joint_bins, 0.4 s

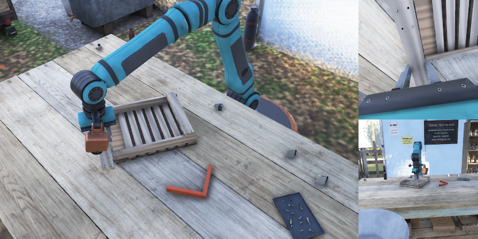R joints 6 17 88 0 75 -67, 818 -76 112, 0 0 -100, -88 48 0, 37. Base. Camera 1161 638 889, -52 -52 -68, -69 72 -1

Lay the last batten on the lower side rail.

133 121 139 128 124 123 1 128 128 128
